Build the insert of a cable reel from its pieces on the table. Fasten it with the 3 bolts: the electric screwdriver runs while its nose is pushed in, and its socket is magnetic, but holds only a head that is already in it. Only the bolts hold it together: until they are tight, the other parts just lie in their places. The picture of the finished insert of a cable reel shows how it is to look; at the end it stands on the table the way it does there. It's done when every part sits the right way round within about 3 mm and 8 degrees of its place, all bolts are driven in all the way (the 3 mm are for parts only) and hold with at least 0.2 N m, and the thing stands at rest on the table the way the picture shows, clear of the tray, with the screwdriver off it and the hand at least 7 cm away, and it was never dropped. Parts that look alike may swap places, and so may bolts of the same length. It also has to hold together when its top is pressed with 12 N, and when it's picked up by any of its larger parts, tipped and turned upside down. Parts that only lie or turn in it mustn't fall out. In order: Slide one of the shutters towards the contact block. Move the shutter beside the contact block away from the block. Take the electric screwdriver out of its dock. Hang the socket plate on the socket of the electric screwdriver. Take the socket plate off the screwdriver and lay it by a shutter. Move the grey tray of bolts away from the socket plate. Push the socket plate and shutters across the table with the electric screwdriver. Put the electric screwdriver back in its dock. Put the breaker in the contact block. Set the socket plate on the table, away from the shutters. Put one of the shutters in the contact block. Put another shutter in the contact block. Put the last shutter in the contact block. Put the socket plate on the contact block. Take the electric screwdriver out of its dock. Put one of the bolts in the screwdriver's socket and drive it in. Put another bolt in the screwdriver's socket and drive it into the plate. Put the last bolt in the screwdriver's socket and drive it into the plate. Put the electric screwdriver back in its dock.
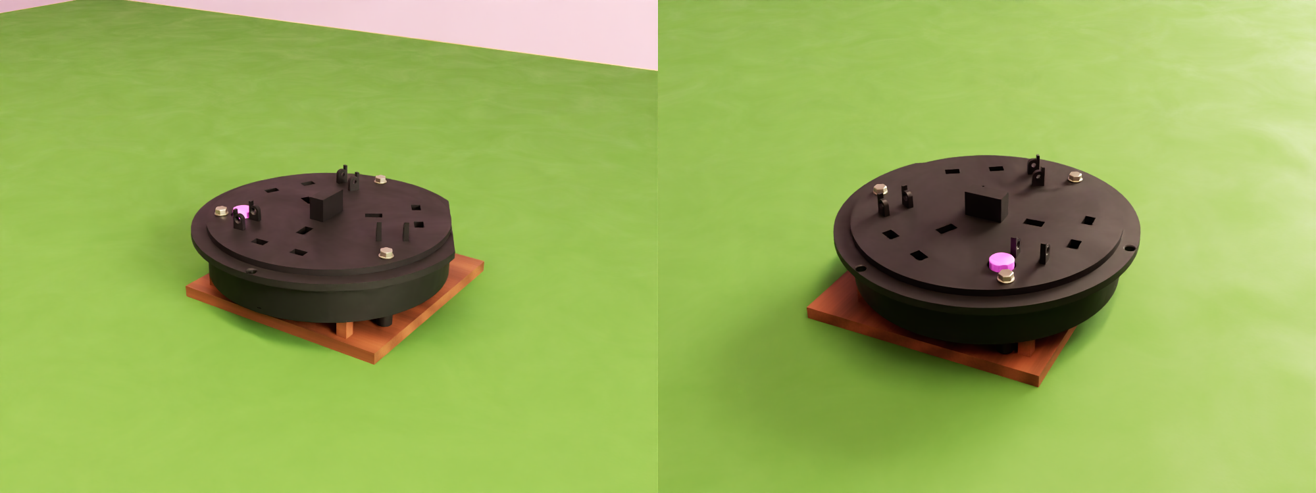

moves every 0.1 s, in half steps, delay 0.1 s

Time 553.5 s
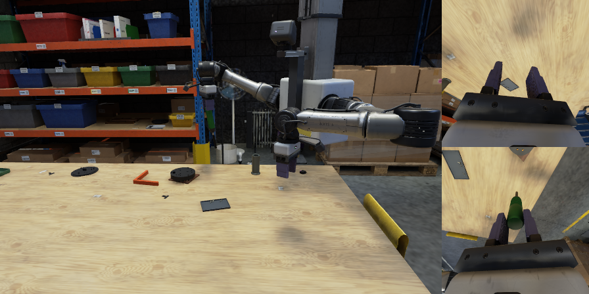C518 R483564581500600499462501592030e495524661 L550600465500600500439500421047e622551426

hold
hold
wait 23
R497500505502500501500
R494502515501502504500
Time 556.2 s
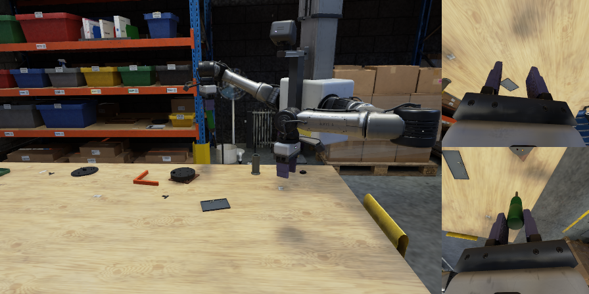C518 R483564581500600500462500592030e495524661 L550600465500600500439500421047e622551426

R486502529498506508500
R479502546496508514500e519508546
R471504561497510518500
R468506572499512520500
